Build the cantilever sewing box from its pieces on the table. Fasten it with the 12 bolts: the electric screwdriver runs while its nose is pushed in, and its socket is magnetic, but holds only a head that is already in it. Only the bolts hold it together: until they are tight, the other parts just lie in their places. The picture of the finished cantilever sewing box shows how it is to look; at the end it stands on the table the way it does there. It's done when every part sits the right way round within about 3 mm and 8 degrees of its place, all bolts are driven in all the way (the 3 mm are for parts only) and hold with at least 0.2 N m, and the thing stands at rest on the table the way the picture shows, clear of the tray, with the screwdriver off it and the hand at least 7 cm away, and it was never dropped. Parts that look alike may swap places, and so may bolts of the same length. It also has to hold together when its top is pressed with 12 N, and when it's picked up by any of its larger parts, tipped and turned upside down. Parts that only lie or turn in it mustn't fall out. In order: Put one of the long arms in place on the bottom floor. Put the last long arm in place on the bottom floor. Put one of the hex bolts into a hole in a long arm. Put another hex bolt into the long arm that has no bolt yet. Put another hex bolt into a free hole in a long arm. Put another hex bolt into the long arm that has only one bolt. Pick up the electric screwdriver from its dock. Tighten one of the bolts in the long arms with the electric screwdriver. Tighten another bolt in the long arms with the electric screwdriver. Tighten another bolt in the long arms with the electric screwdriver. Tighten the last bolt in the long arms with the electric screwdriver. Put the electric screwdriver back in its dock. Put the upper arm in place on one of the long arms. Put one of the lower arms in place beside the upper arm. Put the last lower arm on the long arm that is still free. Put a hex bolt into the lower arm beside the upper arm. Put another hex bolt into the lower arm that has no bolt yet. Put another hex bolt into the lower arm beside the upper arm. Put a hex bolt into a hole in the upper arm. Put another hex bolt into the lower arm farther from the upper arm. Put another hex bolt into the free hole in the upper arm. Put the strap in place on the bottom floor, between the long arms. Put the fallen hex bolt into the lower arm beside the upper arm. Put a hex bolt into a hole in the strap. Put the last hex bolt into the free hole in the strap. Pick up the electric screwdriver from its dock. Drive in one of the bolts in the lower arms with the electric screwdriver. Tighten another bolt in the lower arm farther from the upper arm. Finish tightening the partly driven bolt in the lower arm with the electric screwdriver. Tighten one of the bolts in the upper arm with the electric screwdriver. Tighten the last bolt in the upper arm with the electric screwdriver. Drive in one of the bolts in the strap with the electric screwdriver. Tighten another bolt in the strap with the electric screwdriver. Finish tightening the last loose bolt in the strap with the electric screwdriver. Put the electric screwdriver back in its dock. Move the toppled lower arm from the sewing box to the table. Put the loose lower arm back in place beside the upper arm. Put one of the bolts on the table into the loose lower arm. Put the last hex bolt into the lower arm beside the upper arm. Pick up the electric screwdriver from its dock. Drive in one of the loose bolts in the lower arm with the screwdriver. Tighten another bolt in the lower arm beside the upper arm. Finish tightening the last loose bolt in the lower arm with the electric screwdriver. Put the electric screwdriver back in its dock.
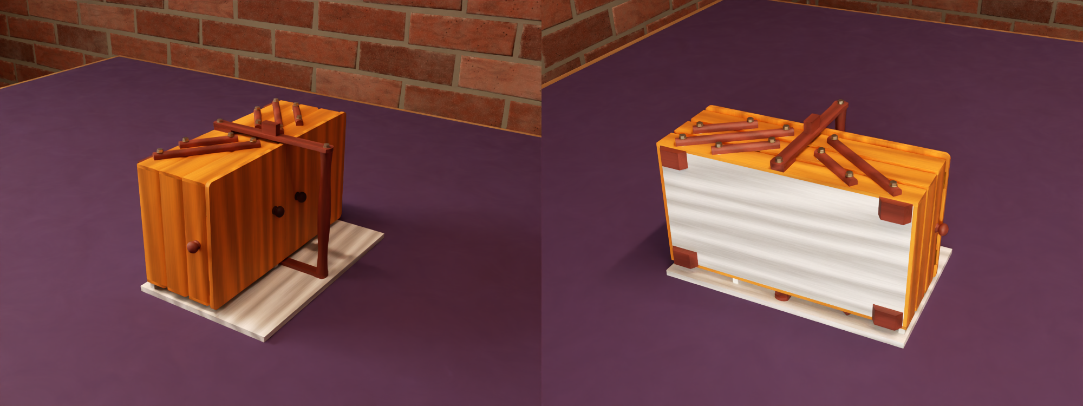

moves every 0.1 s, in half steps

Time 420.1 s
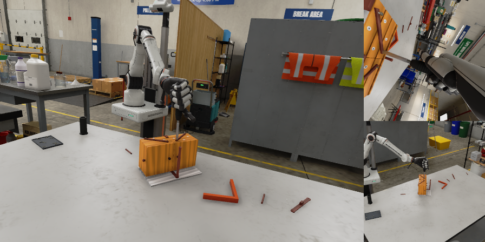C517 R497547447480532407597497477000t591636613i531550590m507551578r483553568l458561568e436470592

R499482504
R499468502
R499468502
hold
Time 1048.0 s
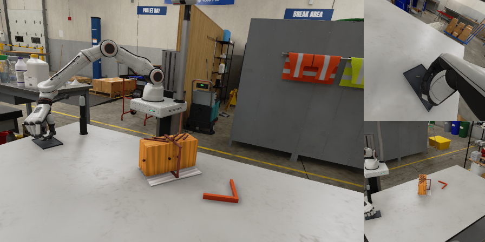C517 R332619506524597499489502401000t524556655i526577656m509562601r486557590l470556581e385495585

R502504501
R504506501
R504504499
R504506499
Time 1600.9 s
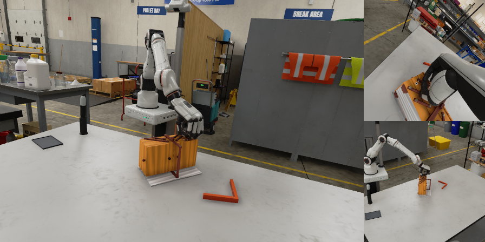C517 R516586473500600500590500456000t524555655i526577657m509562605r486557593l470556584e458476572

R497486503496500493500t500503499i500497499m500500495r500500496
R497484503493500486500m500500495r500500496l500501497
R495484503492500483500l500501497
R495486503492500483500m500500497r500501497
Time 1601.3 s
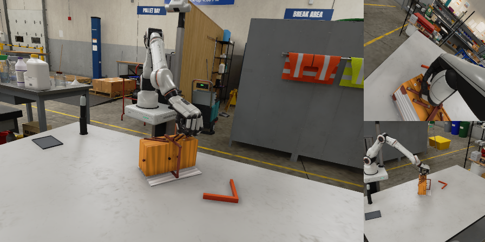C517 R516583473508600496590491456000t524555655i526577657m509562598r486557588l470557579e456474574

R495486503492500483500
R495486503492500483500
Rr499501499
hold
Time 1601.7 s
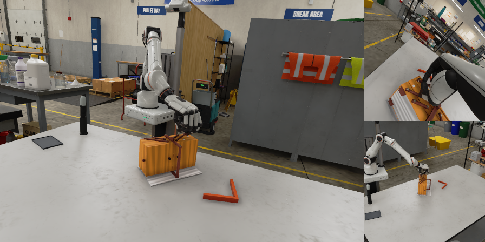C517 R516581473519598490588479457000t524555655i526577657m509562597r486558586l470557578e454472576

hold
hold
hold
hold
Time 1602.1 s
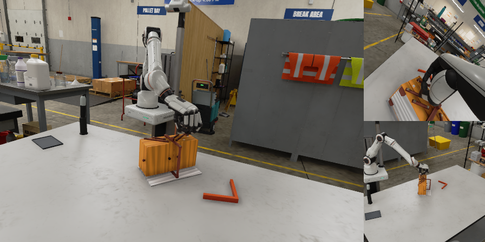C517 R516581473518598491588479457000t524555655i526577657m509562597r486558586l469557578e454473575

hold
hold
hold
hold
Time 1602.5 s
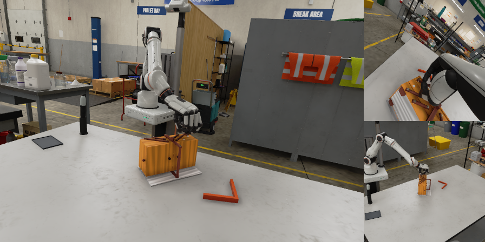C517 R516581473518598491588479457000t524555655i526577657m509562597r486558586l469557578e454473575

hold
hold
hold
hold
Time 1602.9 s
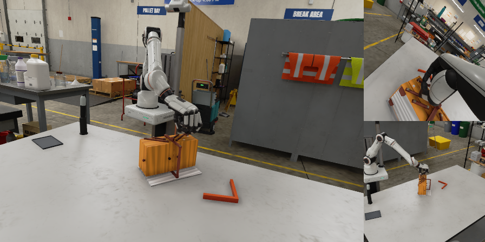C517 R516581473518598491588479457000t524555655i526577657m509562597r486558586l469557578e454473575

hold
hold
hold
hold
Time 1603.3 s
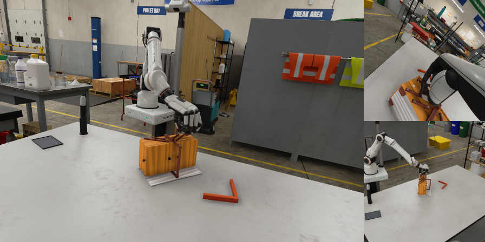C517 R516581473518598491588479457000t524555655i526577657m509562597r486558586l469557578e454473575

hold
hold
hold
hold
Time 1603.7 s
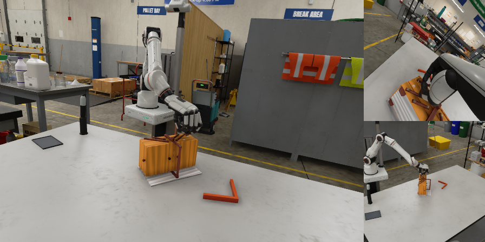C517 R516581473518598491588479457000t524555655i526577657m509562597r486558586l469557578e454473575

hold
hold
hold
hold
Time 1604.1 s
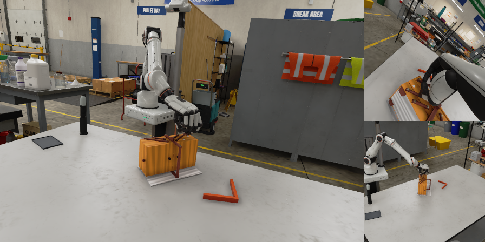C517 R516581473518598491588479457000t524555655i526577657m509562597r486558586l469557578e454473575

hold
hold
hold
hold
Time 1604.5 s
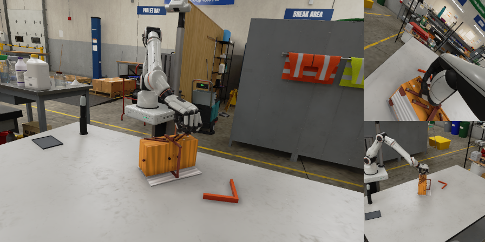C517 R516581473518598491588479457000t524555655i526577657m509562597r486558586l469557578e454473575

hold
hold
hold
hold
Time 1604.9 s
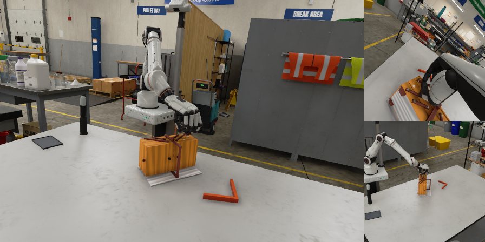C517 R516581473518598491588479457000t524555655i526577657m509562597r486558586l469557578e454473575

hold
hold
hold
R499494502
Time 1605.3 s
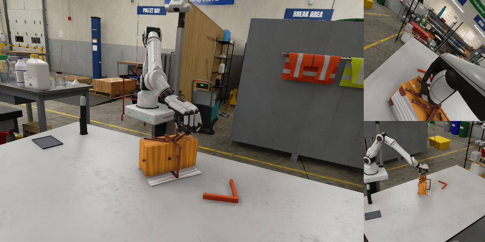C517 R516581473518598491588479457000t524555655i526577657m509562597r486558586l469557578e454473575

R499478504
R493466502499500498500
R471468501497502495500
R447478499500502494500
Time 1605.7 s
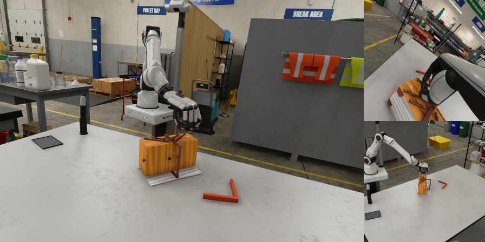C517 R514576473520597489587477457000t524555655i526577657m509562597r486558586l469557578e452471578

R429484502500504492500
R420492506502504494500
R416496507503504497500
R412498504504504499500
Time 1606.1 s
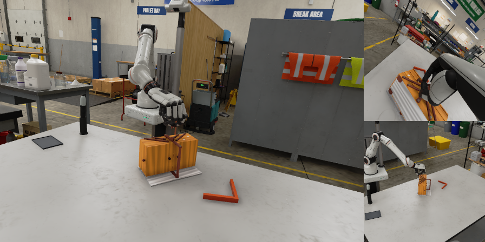C517 R500573473524596489585474455000t524555655i526577657m509562597r486558586l469557578e445469580

R410500506504504499500
R411500508504504499500
R410504512506502500500
R414504515506502500500
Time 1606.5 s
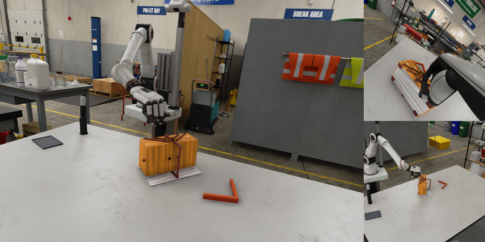C517 R480574474525596490583473451000t524555655i526577657m509562597r486558586l469557578e439469581

R413506517506504500500
R411508518506504500500
R411508516506504500500
R412508514506504500500
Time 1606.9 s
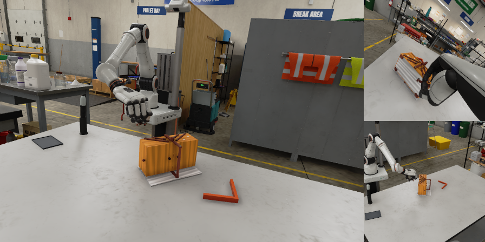C517 R459575478527596493581474447000t524555655i526577657m509562597r486558586l469557578e432469581

R414510513506502500500
R416512513506504500500
R414512513504504499500
R414512515504504499500
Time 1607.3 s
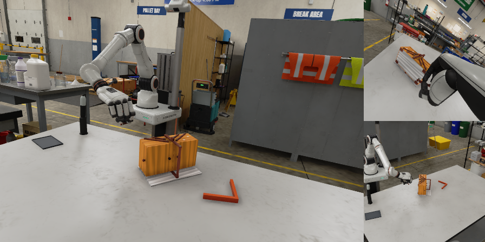C517 R442578480528596495579474444000t524555655i526577657m509562597r486558586l469557578e425472579

R415514515504504499500t501502499
R415516515504504499500
R415518515504506499500
R413520517502506499500
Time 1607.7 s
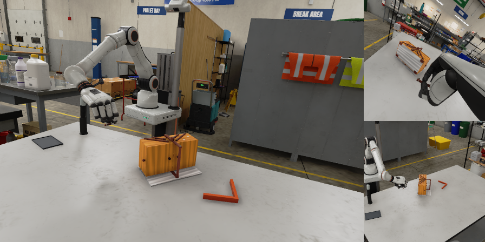C517 R421582483530595497576474440000t524555655i526576657m509562597r486558586l469557578e416475578

R413520517501506498500
R414520515501506498500
R415520515500506500500
R415522517499506502500
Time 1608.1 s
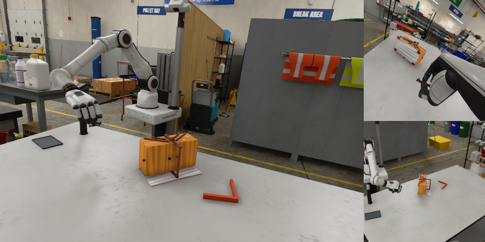C517 R402586487531595495573473437000t524555655i526576657m509562597r486558586l469557578e407481577

R417522518499508502500
R417524516498508501500
R419524516498508501500
R421526519498508501500
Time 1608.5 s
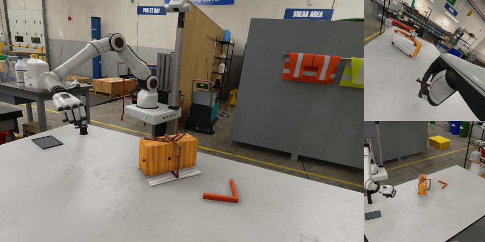C517 R383592490531595492569472433000t524555655i526576657m509562597r486558586l469557578e397487577

R418528520495510503500
R420530523495510503500
R421528525497510505500
R423528528497510505500
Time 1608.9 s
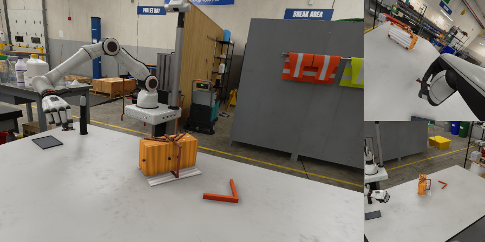C517 R367598493530595488565471430000t524555655i526576657m509562597r486558586l469557578e388493579

R423526526495510505500
R425528526494512507500
R427530527496512509500
R429530527496512509500
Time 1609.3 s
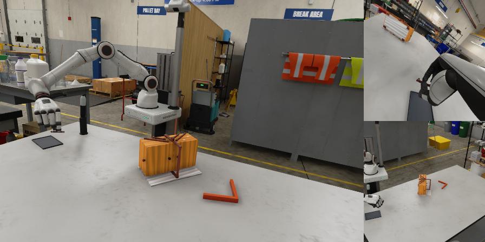C517 R348605500524595482559470425000t524555655i526576657m509562597r486558586l469557578e380499582

R431530528497512510500
R435528529497512510500t500502499i500498499
R446526525499510510500
R458526520502508509500
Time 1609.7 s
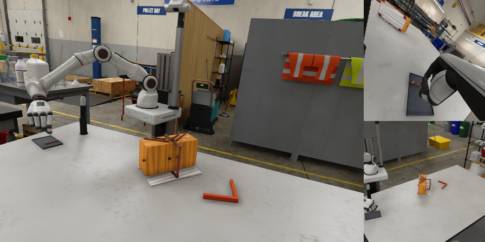C517 R333612505517596478554472421000t525556654i527575656m509562597r485559586l470557578e375504586

R476526512502506507500
R490524506503504505500
R499514502
hold
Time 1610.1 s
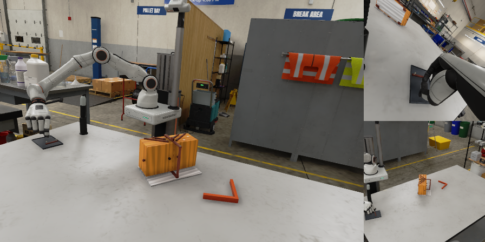C517 R329617507514597480552475419000t525556654i527575656m509562597r485559586l470557578e373506586

hold
R502498501499500502500
hold
R502498501
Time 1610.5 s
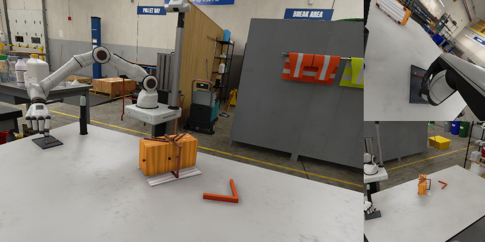C517 R329617507513597479553476419000t525556654i527575656m509562597r485559586l470557578e374506586

hold
hold
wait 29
R503490495509500506500t500500499i500501500m500500502r500500502l500500501
R505480489519500513500t500496500i499506500m500500505r500500503l501499503
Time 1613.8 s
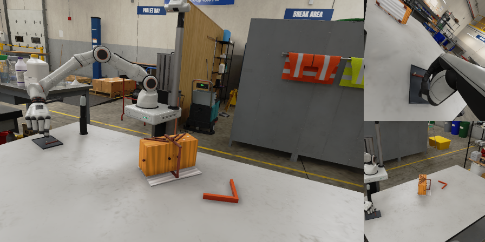C517 R329616506510598484553481418000t524556654i526575656m509562598r485559587l470557579e374505586

R506474479525500517500t500493500i499509500m500500508r500501505l501498504
R503480472523500516500i499508501r500500503l501498504
R501484465517500513500r500500503l500500503
R501488463509500506500i500502500r500499502l500500502
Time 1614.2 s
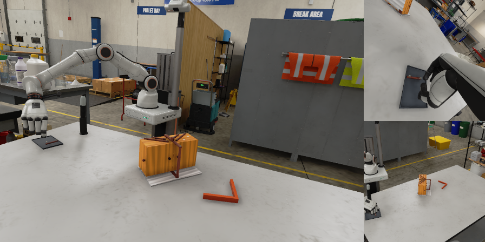C517 R329613501501600498554498416002t524550654i525584657m509562605r486559591l470555583e380501581

R503492466503500503500r500499502
R501496473l500500501
R500498484r500499502
hold
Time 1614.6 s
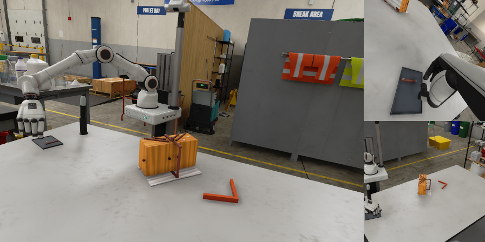C517 R329613495500600500554500416003t524549654i526585656m509562605r486558593l470555584e380504577

hold
hold
hold
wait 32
R505498503500496500500
